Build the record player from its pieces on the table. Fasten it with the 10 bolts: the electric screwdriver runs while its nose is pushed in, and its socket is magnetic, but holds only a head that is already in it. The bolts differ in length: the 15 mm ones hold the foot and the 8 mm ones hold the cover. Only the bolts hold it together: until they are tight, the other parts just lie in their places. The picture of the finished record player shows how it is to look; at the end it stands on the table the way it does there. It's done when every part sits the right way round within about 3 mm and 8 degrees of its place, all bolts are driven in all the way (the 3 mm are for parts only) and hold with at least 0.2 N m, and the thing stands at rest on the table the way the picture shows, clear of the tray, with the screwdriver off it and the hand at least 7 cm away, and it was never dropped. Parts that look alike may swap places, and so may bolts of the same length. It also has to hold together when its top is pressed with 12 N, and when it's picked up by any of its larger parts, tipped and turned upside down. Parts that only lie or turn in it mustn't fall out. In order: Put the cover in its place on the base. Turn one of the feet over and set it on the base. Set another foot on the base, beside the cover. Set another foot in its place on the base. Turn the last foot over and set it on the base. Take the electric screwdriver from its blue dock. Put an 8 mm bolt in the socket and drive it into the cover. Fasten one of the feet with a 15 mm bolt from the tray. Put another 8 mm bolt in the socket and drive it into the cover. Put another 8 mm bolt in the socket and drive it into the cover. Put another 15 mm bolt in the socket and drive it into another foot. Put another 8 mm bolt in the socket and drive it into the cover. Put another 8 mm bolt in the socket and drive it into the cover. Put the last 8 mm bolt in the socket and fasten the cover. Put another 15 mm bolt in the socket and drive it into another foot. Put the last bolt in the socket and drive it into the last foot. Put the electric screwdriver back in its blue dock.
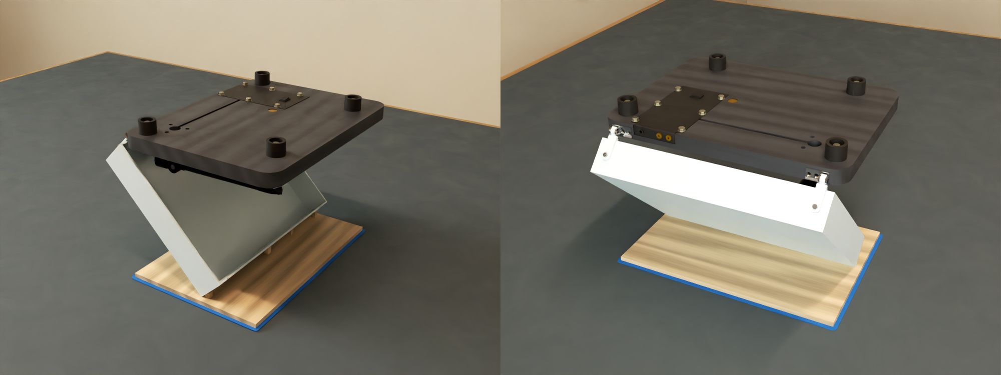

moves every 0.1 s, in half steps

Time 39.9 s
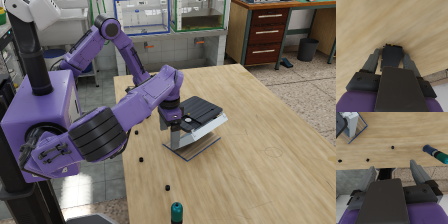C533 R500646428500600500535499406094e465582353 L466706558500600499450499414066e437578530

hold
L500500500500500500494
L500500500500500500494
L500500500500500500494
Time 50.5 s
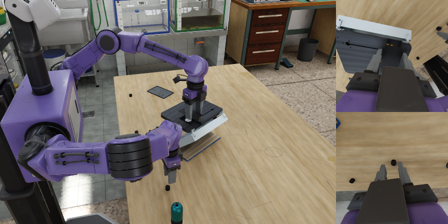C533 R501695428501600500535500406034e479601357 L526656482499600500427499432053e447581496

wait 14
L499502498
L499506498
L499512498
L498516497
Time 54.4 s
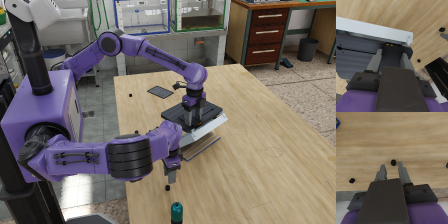C533 R501695428501600500535500406034e479601357 L526664481499600500427500432053e448583496

L500506500499500498500
L500506500
L500508500
hold
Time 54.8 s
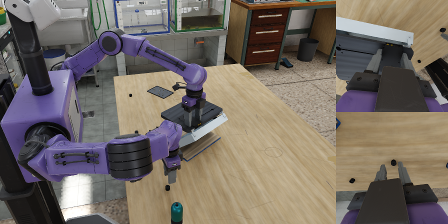C533 R501695428501600500535500406034e479601357 L526665481500600500427500432053e448583498

L500506500
L500500500
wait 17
L498500501
hold
hold
hold
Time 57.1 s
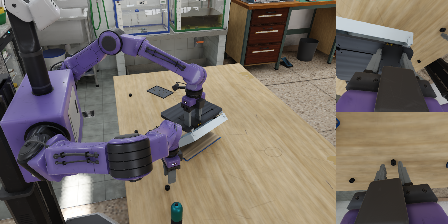C533 R501695428501600500535500406034e479601357 L526665482500600500427500432053e448583498

hold
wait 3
L500500500500500500515
L500500500500500500509
hold
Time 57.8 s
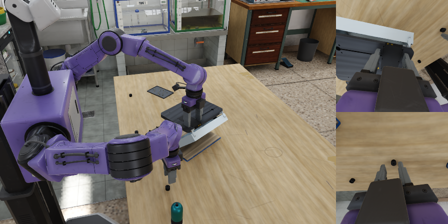C533 R500695428501600500535500406034e479601357 L526665482500600499427500432062e448583498

hold
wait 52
R497504499 L500494500
R495510496 L500488500
R491520494 L497474499497500499500
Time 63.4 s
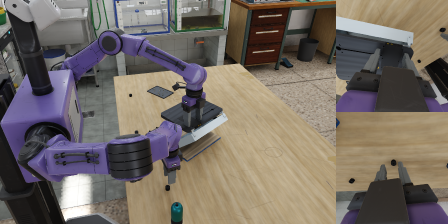C533 R500696428501600500535500406034e479601357 L526664482500600500427500432062e448583498

R489532491 L493460500494500499494
R487540492 L481452501482498495500
R487546492 L466446504467494494500
R489542495 L446450506448492492500
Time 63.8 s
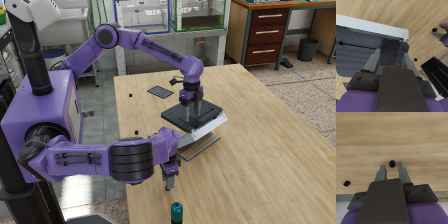C533 R498702426501600500535500406034e479603357 L523657482502599490428495431062e445578502

R492536498 L431452508433490490500
R496524501e506516501 L418454507422488488500
R498516501 L411454508414488488494
L408452507410488489500
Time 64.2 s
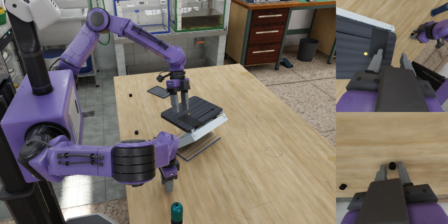C533 R498706426501600500535500406034e480605358 L511651484510588453431472433050e433570524

L408450507408490490494
L407448510408490490500
R500500500 L407448513409492491494
L406446515408492493500
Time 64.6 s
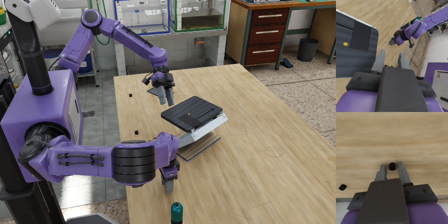C533 R498706426501600500535500406034e481606358 L497645485517556419432448449038e417579552

L405446516409494494494
L411446519413496494500
L418450522422498495500
L435460518436500495500
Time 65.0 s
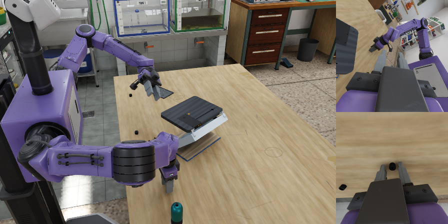C533 R498706426501600500535500406034e481606358 L484637487521516404431433474032e401599571

L451470514454500497500
L471482508472500498500
L485490503486500500503
hold
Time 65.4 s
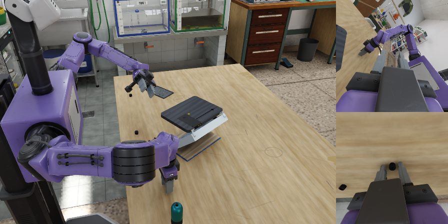C533 R498706426501600500535500406034e481606358 L479635488521500402430430485035e394609574

L497498499497500499495
L498500501
hold
hold
hold
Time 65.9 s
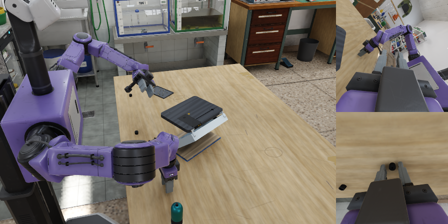C533 R498706426501600500535500406034e481606358 L479635489521500402430430485030e394610575

hold
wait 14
R500500500500500500494
hold
R500500500500500500494
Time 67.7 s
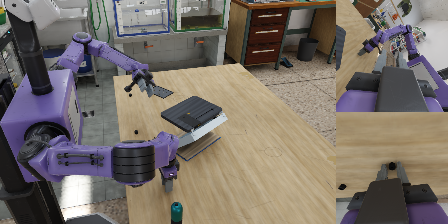C533 R498706426501600500535500406022e481606358 L479635489521500402430430485030e394610574

hold
R499500498500500500494
hold
R500500500500500500494
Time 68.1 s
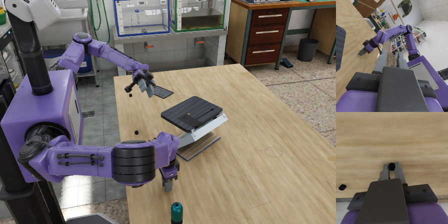C533 R498706426501600500535500406018e481606358 L479635489521500402430430485030e394610574

hold
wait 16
R499498498 L501500497
R499492498 L504500488
R500482500 L508502473
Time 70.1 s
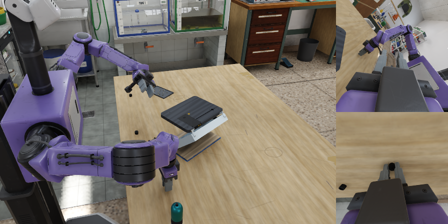C533 R498706426501600500535500406018e480606358 L479635488521499402430430485030e394610574

R499466503503502501500 L513502448501502502500
R496448508507508503500 L517502425
R492426520516516506500e479476469 L520500409
R486410533526526509500 L521500403500500500500
